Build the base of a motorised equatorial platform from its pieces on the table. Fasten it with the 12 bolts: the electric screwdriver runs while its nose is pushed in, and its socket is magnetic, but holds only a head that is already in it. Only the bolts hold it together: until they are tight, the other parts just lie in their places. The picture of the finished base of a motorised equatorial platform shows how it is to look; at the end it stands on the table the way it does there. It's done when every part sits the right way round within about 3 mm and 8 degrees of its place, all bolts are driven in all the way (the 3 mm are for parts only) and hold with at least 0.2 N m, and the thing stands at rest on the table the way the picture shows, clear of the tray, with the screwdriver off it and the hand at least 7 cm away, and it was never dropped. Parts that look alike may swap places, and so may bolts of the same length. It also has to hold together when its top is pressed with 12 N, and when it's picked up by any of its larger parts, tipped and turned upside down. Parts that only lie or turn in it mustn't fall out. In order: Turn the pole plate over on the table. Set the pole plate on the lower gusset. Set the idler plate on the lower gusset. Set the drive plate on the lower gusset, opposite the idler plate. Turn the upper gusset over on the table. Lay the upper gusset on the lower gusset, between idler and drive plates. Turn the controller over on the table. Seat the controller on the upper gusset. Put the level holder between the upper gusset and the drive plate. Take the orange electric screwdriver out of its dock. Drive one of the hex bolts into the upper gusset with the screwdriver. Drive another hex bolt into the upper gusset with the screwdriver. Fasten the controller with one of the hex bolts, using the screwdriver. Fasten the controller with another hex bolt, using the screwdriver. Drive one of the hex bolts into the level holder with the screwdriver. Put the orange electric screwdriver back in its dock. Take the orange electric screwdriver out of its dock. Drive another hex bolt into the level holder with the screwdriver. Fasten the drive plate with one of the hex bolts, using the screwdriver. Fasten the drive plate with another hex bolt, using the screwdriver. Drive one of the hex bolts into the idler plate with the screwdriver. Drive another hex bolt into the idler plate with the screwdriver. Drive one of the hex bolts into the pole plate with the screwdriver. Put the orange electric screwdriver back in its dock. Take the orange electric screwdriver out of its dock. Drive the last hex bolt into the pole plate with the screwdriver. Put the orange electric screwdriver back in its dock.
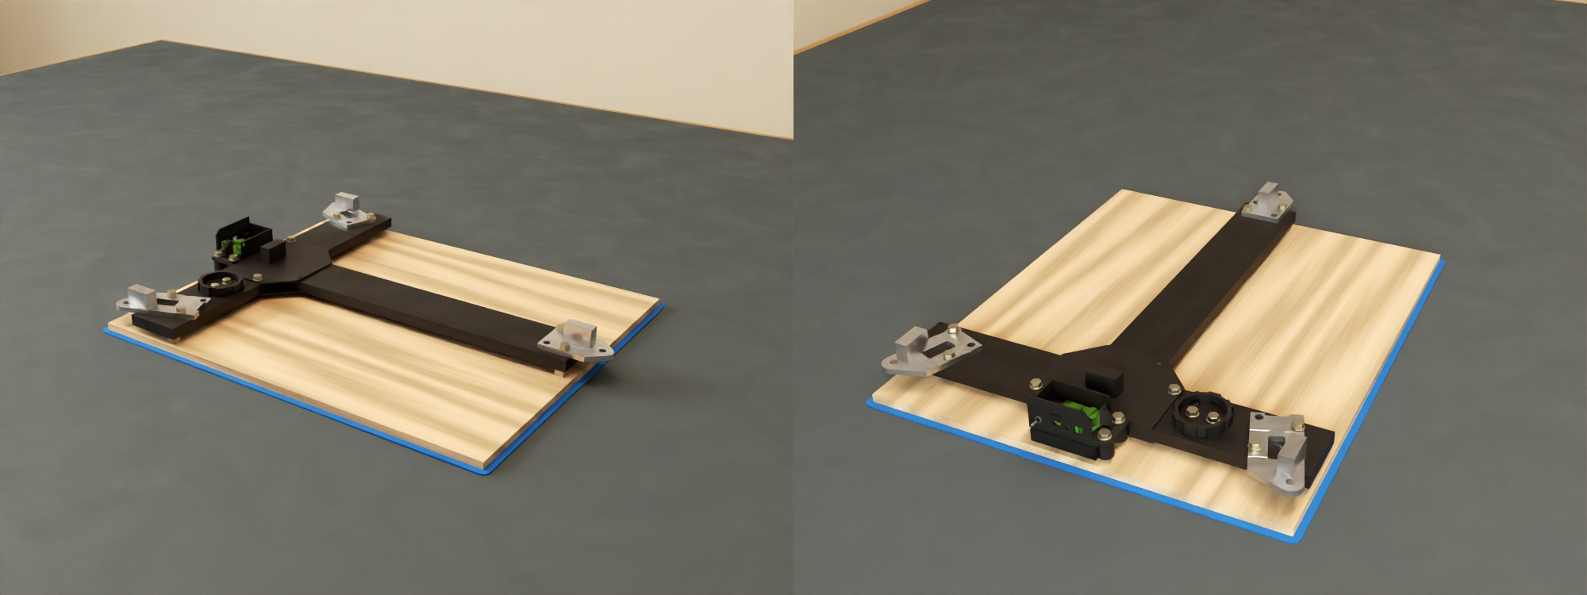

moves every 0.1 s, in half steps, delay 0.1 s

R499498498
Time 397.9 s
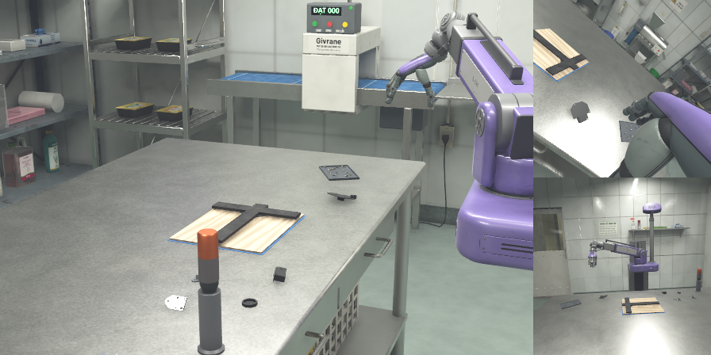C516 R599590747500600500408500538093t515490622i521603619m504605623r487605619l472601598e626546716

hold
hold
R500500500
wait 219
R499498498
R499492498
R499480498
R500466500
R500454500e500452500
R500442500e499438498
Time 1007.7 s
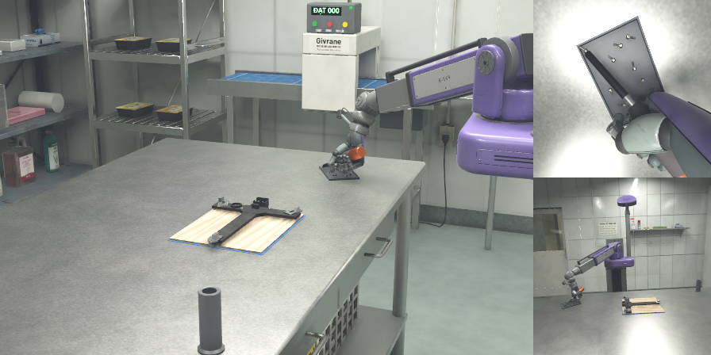C516 R551651792426543449537590523000t536565601i519531574m505528574r492525570l479527569e591596787

hold
hold
hold
hold
Rt498502498m500500499r500503484
hold
hold
hold
Rm500501499
hold
Rt498502500
hold
hold
hold
hold
hold
Rm500500499
hold
hold
Rm500499499
hold
Rt499503499
hold
hold
hold
Rt498503498
hold
Rr501503484
hold
Rm501500499
Rr500503484
Rm500501499
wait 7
Rm500500499r499503484l503502479
hold
hold
Rm500499499
hold
hold
Rr500503484
hold
hold
hold
hold
hold
hold
Rm499500500
hold
hold
Rm500501499
hold
hold
Rm501500499
hold
Rt497502499
Ri500500498l503502478
hold
hold
hold
R506498499499494498500
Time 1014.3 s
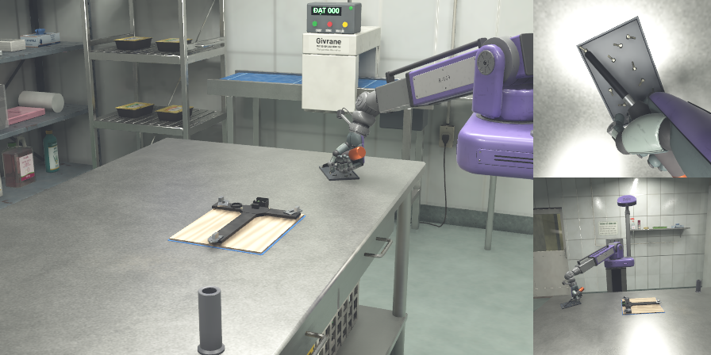C516 R551651792426543449537590523000t535565602i519532574m506529574r492525570l479527569e591596787

R514498502499488498500
R522496505499482498500m500499499
R526496508499476498500t499502498
R526496508498476496500i501499497r501503484
R521496508498482496500
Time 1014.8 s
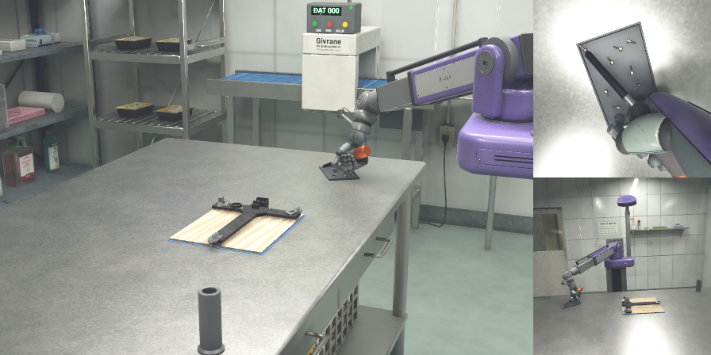C516 R556651793433543439534590527000t535565601i519532574m506529574r492525570l479527569e592596791

R512498507501488497500
R503502505t499502500r500503484
R497504504
R498504501
hold
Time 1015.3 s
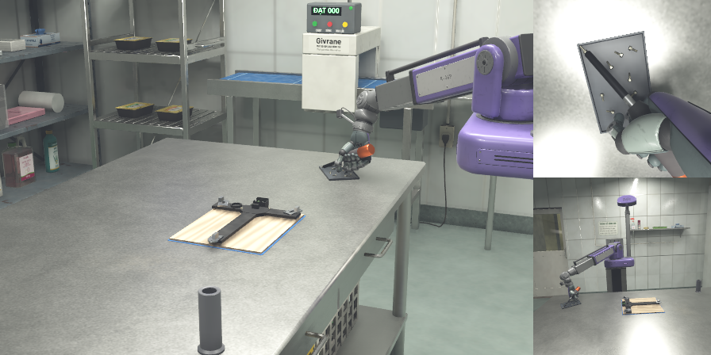C516 R558651795440544433532590530000t536565601i519532573m506528574r492525570l479527569e592597795

R500498500m500500499
R498498501
R496498502i501499498
R496496502495502504500
R496494502491506509500m500501499
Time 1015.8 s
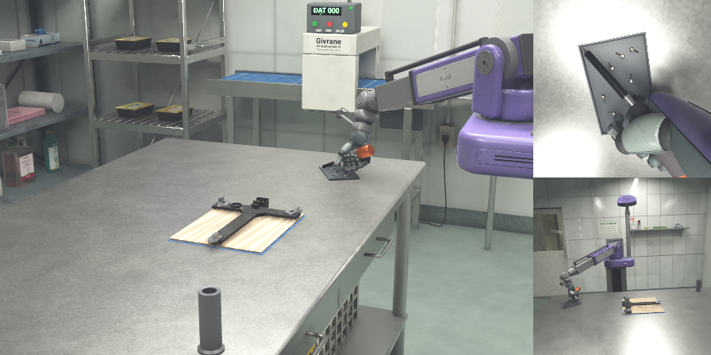C516 R558652795440544433532590530000t536565602i519532573m506528574r492525570l479527569e592597795

R495492503486508513500
R495492503485510514500r499503484
R495492504485510514500
R494490505485510516500
R494492505485510516500
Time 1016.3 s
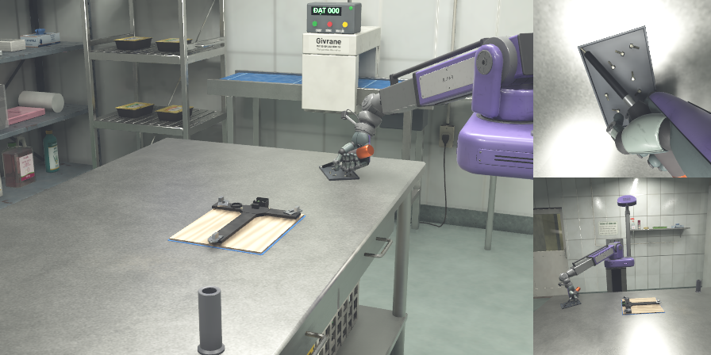C516 R556650795430530435524595518000t536565602i519532574m506529574r491525570l479527569e596600798

R495492504485510514500
R495492504483508515500t498503498r500503484
R495490504484508517500m499500499
R495490504485510516500
R496492506486508513500
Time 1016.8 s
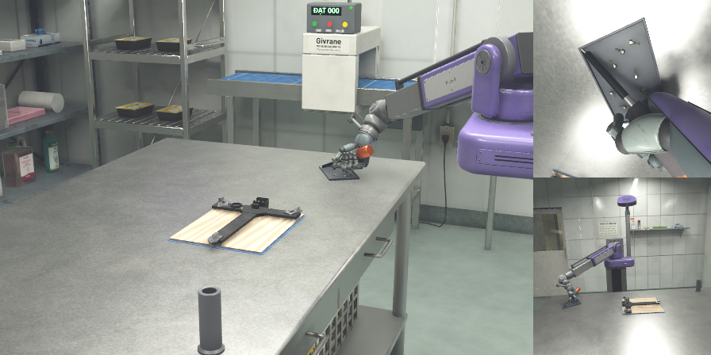C516 R555647796421510439510599503000t536565602i519532574m505529574r491525570l479527569e602605800

R496492506489506510500i501499497
R497492504
R500492500m501499499
R502492499
R504494498
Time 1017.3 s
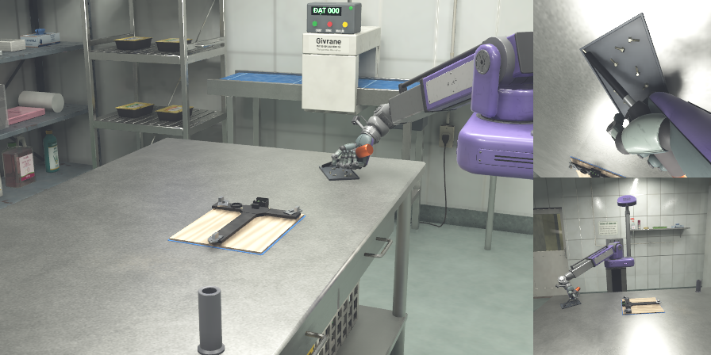C516 R554645797418500443503600496000t536565601i519531574m505529574r492525570l479527569e604607801

R506494495
R507496492r501503484
R507496492
hold
R503498496
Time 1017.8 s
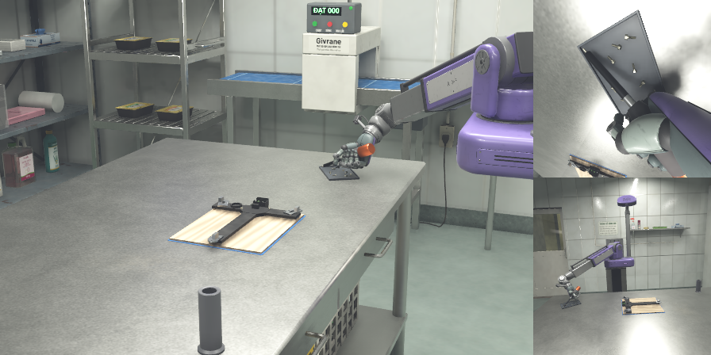C516 R555644796418500443502600496000t536565601i519531574m506528574r492525570l479527569e605607800

R501498497t498503499r500503484
hold
Ri500499497
Rm500501500
hold
hold
Rm500500499
Rr499503484
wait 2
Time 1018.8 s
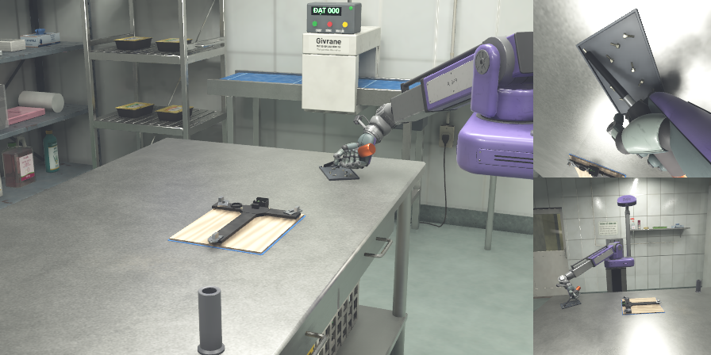C516 R555644795418500443502600496000t536565602i519532574m506529574r491525570l479527569e605607800

Rt498502499
hold
Ri501499497
Rr500503484
hold
hold
Rm500499499
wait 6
Rm500500499
hold
hold
hold
Rt499503498m500501499
hold
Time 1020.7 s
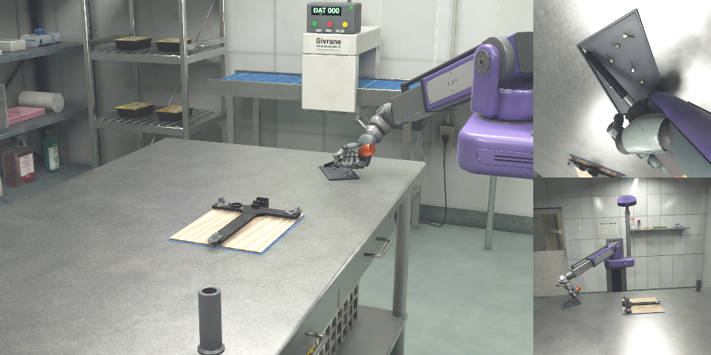C516 R555644795418500443502600496000t536565602i519531573m506528574r492525570l479527569e605607800

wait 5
Rm500500499r501503484
hold
hold
Rr500503484
Rm500499499
hold
hold
Rt498502499
hold
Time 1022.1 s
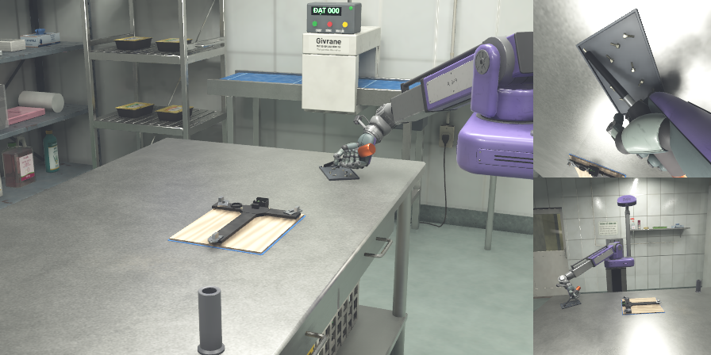C516 R555644795418500443502600496000t536565601i519531573m506528574r492525570l479527569e605607800

hold
hold
Rm500500499
Rr499503484
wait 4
Rt498503499m500501499
hold
hold
Rr500503484
Rm500500499
hold
hold
hold
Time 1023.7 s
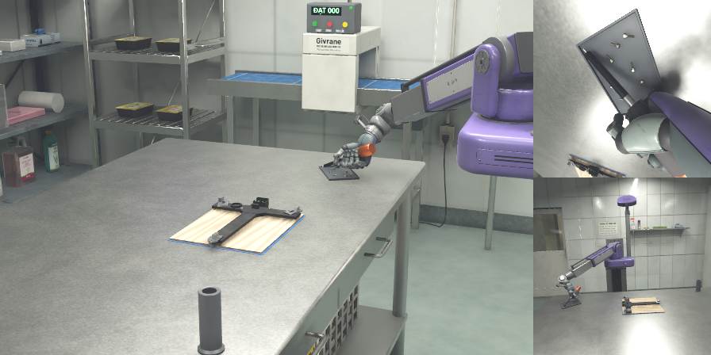C516 R555644795418500443502600496000t536565602i519531573m506529574r492525570l479527569e605607800

hold
Rm500499499
hold
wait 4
Rm500500499
hold
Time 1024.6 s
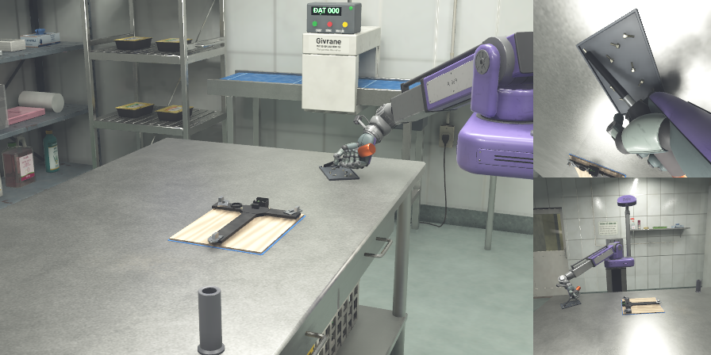C516 R555644795418500443502600496000t536565602i519531573m506529574r492525570l479527569e605607800

hold
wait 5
Rm500501499
hold
hold
hold
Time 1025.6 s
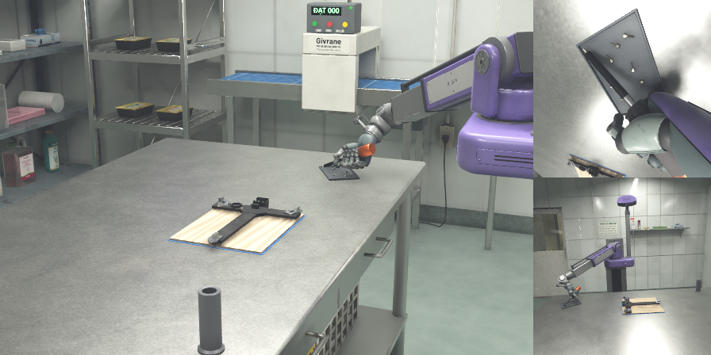C516 R555644795418500443502600496000t536565602i519531573m506529574r492525570l479527569e605607800

Rm500500499
R499496498r501503484
R497484493
R491472486499500498500
R478464464496500491500
R462462443491502486500t498502498m500499499r500503484
R449464429488504484500
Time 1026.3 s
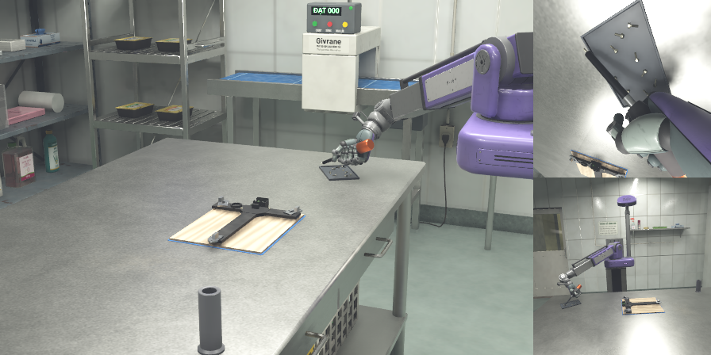C516 R553639792418501443505600494000t536565602i519531573m506529574r492526570l479527569e603602797

R442468424485502483500
R440470420485502483500
R438472421485504483500
R436472422484504481500
R436470422484502481500r499503484
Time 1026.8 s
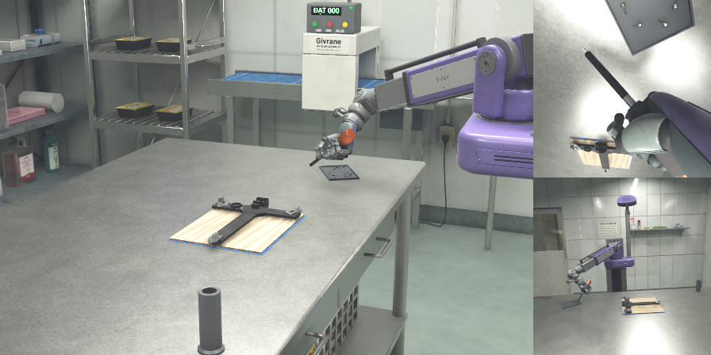C516 R537631772416506445520596481000t536565601i519531573m506529574r492525570l479527569e588593780

R436472422485502483500t498502500
R434474423485504483500
R434478423484504481500m500500499
R437478424484502481500
R435478424484502481500
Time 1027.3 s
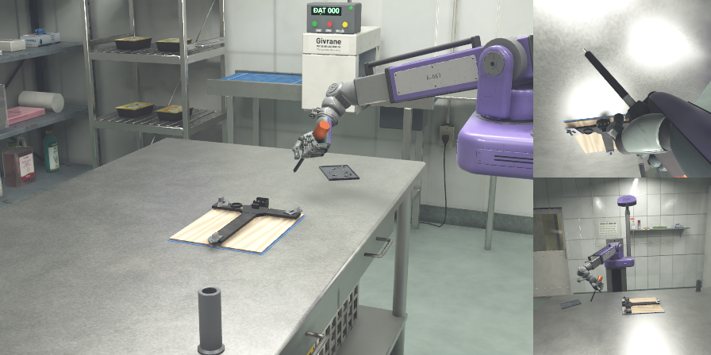C516 R520625751416513447535588467000t536565602i519531573m506529574r491525570l479527569e570586765

R434480427485504483500
R434480427485504483500
R436480426483502484500
R435480429483502484500m500501499
R433482430484504481500r500503484
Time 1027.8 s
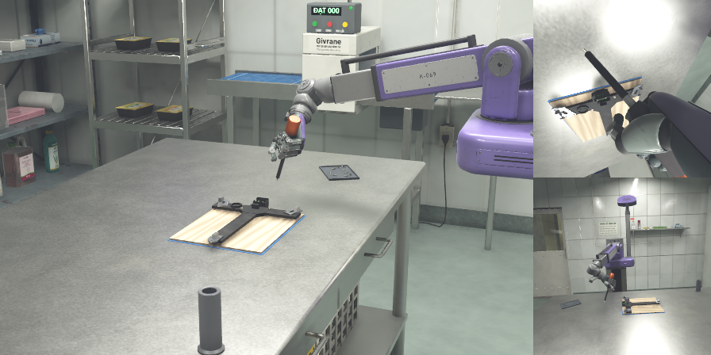C516 R502621730417520447547575454000t536565602i519531573m506529574r491525570l479527569e551582751

R435486429484504481500t498503498i501498498
R438492430485504483500
R445504440486502485500
R454516451488502488500
R473524471494502492500i501499497
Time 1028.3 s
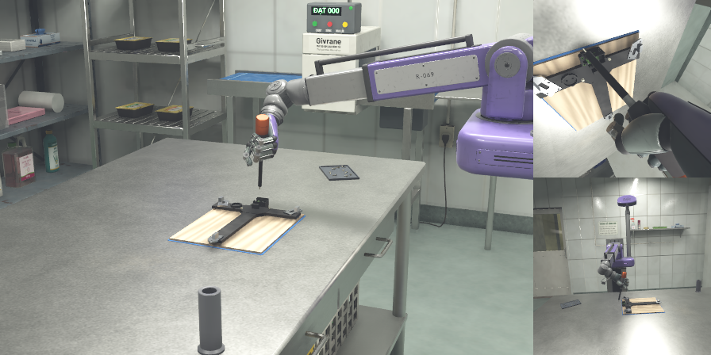C516 R485619712419526447557559443000t536565602i519531574m505529574r492525570l479527569e532582740

R492526488498500496500m500500499
R502516499
Ri501500497
Rm500499499
hold
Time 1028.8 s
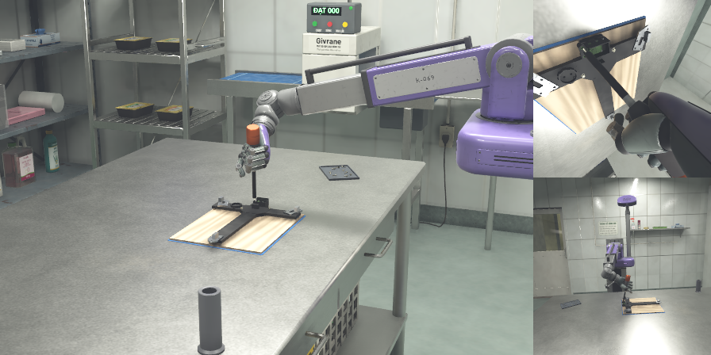C516 R481625708420527446559555441000t536565601i519532574m505529574r492525570l479527569e528587737

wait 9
Ri500499497
Rm500501500
hold
hold
Rt499503499m500500499
hold
hold
hold
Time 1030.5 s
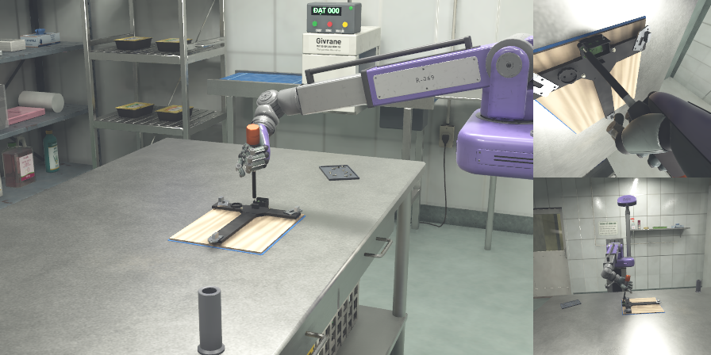C516 R481625708420527446559555441000t536565602i519531573m505529574r492525570l479527569e528587737

hold
Rr501503485
Ri501499498
Rt498503498
hold
hold
Rm500499499r500503484
hold
hold
Rr499503485
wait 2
Ri501499497
hold
Rm500500499
hold
Rt498502499
Rm500501499r500503484
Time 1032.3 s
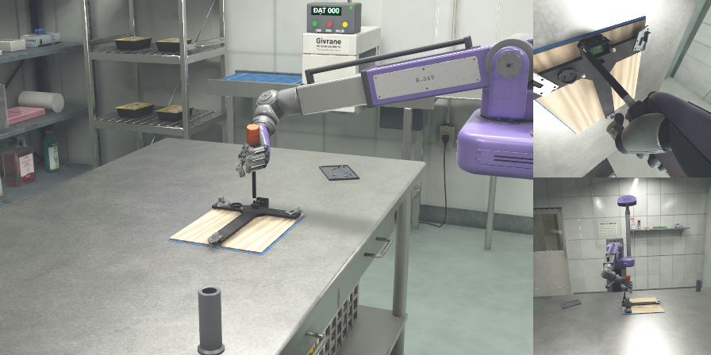C516 R481625708420527446559555441000t536566601i519531574m505528574r492525570l479527569e528587737

hold
hold
R500500500500500500500
R498504501
R498506501499500498500
R502504499
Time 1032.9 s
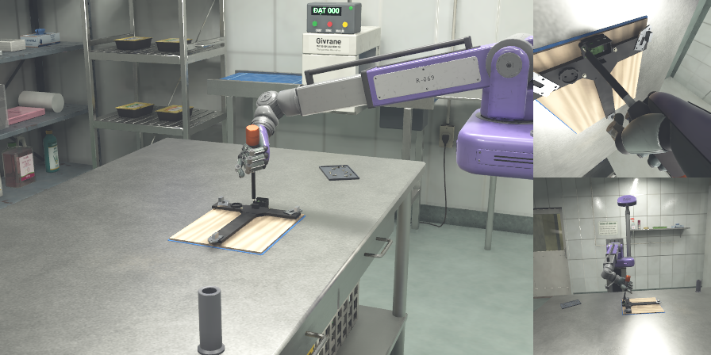C516 R481625708420526446558555441000t536565602i519531574m505529574r492525570l479527569e527587737

R504500498500500500500
R504500498
R502502499m500500498
R501502497
R501498502494500501500
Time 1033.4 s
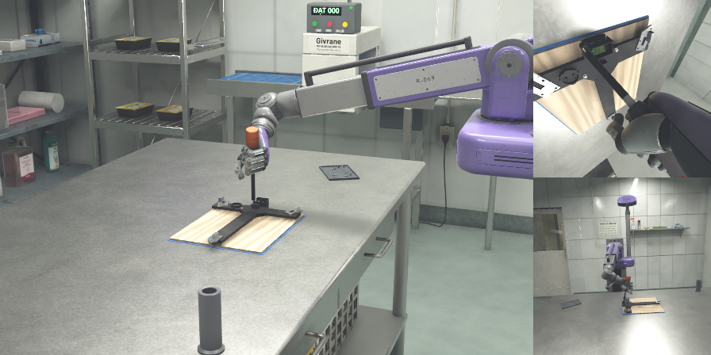C516 R481626707420527446559555441000t536565602i519531574m505529574r492525570l479527569e527588737

R502494510487500500500m500499499
R503492521479500501500
R502492528474500501500
R504492531472502502500i500500497
R505494529474502501500t498503499
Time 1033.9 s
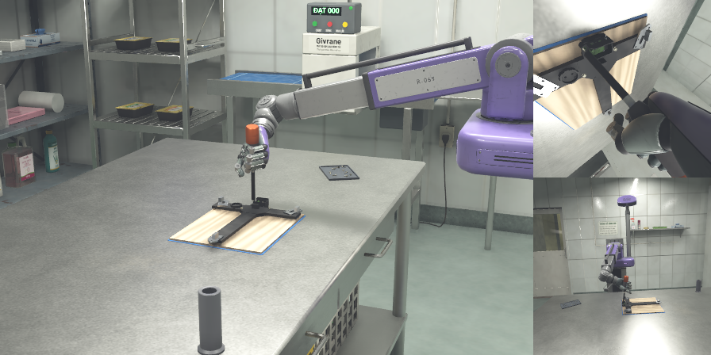C516 R481625711420520443559548435000t536565602i519531574m505528574r492525570l479527569e526591743

R503496521480500501500
hold
hold
Rt498503498
Rm501500499
hold
Rm500501499
Ri501499497
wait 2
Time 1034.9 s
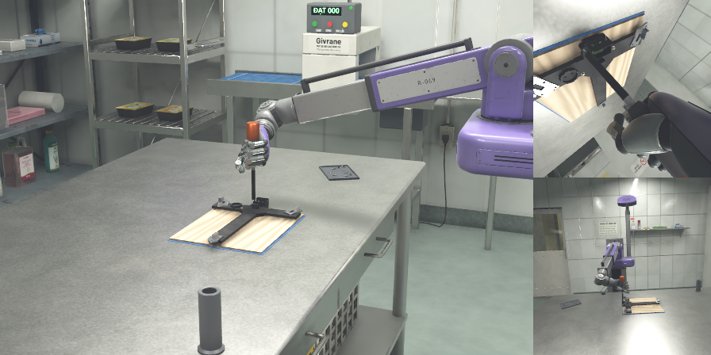C516 R481623715420513442558540429000t536565602i519532573m506529574r492525570l479527569e526595749

hold
hold
Rm500500499
hold
hold
hold
hold
Rr501503484
Rt499503499m500499499
Ri501498498
hold
hold
Rr500503484
Ri501499497m500500499
hold
hold
Rt498504498
hold
Rt498504497m500501499
Ri501500497
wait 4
Rl504502478
Rt498503499m500500499
hold
Rr499503484
hold
Rm500499499
Rt498503498i500499497
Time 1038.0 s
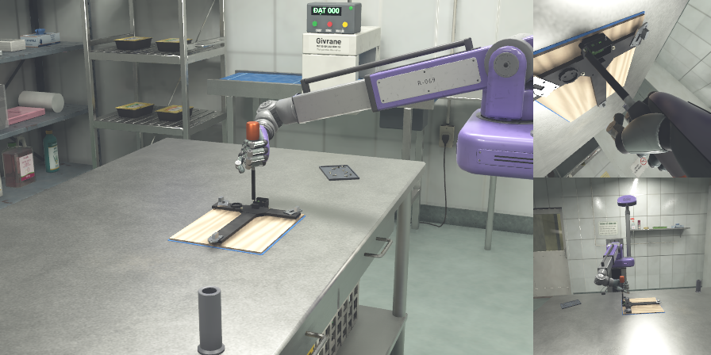C516 R481623715420513442558540429000t536566602i519532573m506528574r491525570l479527569e526595749

Rr500503484l503502478
hold
R503502496501500502500
R500500487509500500500
R499498474520500499500
R501504464530500499500t498502499
R503508463533500500500m500500499
R502508477522500500500
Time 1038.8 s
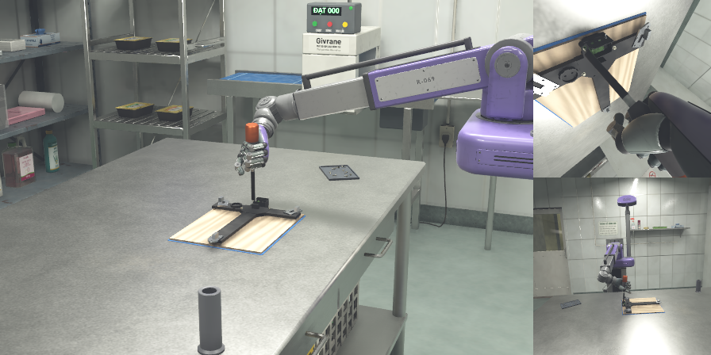C516 R481624710420521444559549435000t536566601i519532573m506528574r492525570l479527569e526590742

R503506492i501499497
R504502498m500501499
R504500498
R503500496
R504498498497502499500r500503484
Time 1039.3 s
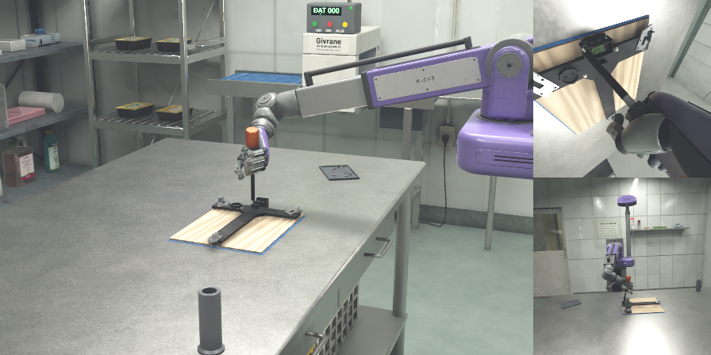C516 R481626707420527446559556441000t536565602i519531573m506529574r492525570l479527569e527588737

R503494507488502499500
R503492516480500501500
R504492522476500500500
R504492527473502499500
R505494529473502499500m500500499
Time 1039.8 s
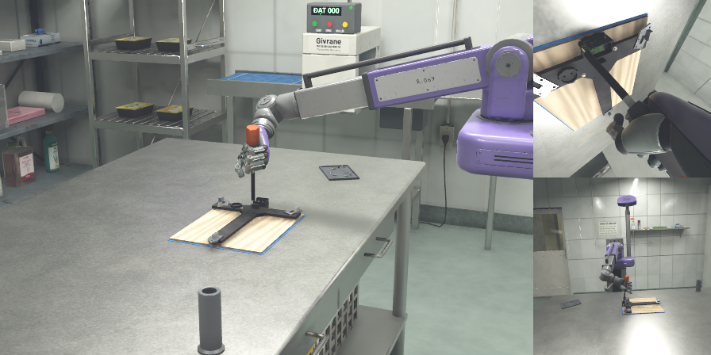C516 R481625709420521443559550436000t536565602i519531573m506529574r492525570l479527569e527591742

R505496524479500501500
R502496514486500502500
hold
Rm500499499
Rt498503499
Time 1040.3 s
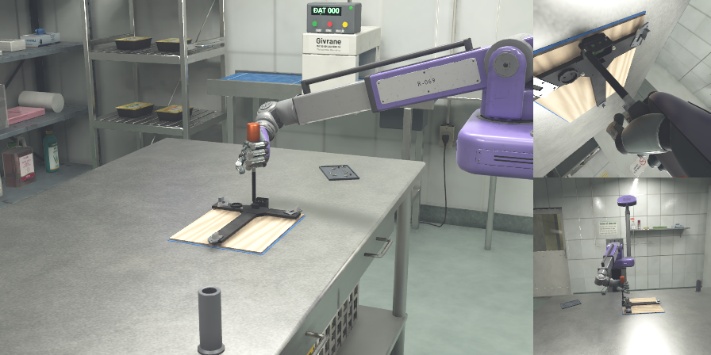C516 R481624714420512441558540429000t536565602i519531573m506529574r492525570l479527569e527596749

hold
R502498499
hold
hold
hold
Rt498504498
Ri501499498m500500499
hold
Rl502501479
hold
hold
Rm500501499
Rl503502478
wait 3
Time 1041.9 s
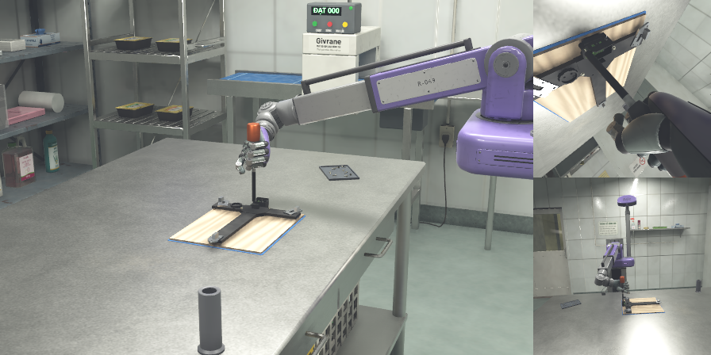C516 R481624714420512441558540429000t536566601i519531574m506529574r492525570l479527569e527596749

Rm500500499
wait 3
Ri500499497m500499499
Rl503502478
Rt498503497
Ri501499497
Rl504501479
Rl505501480
Rt499503499
Rm500500499
Rt499502500
Rl504500480
hold
hold
Rl503500480
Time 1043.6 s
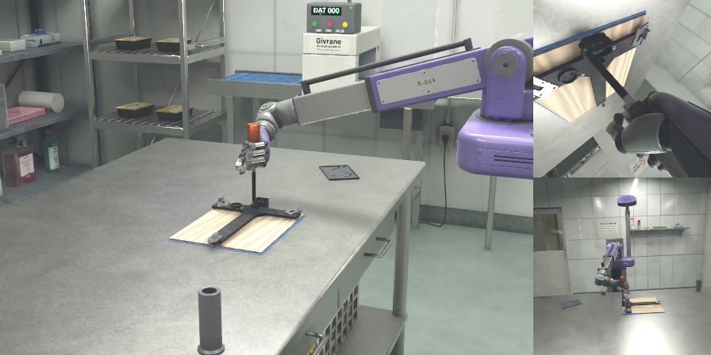C516 R481624714420512441558540429000t536565602i519531574m506529574r492525570l480527569e527596749

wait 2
Rm500501499
hold
Rt498503498
R502498499
R499500498
R498500496m500500499
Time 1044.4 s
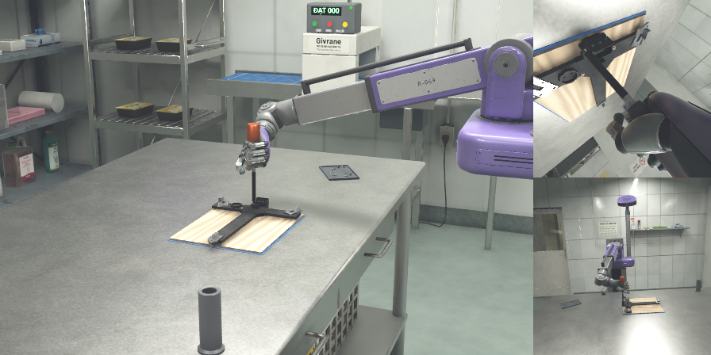C516 R481624714420512441558540429000t536565601i519531574m506529574r492525570l479527569e527596749

hold
R502500495l504501481
R505500496i500500497
R506498499
R504498503t498503499m500499499
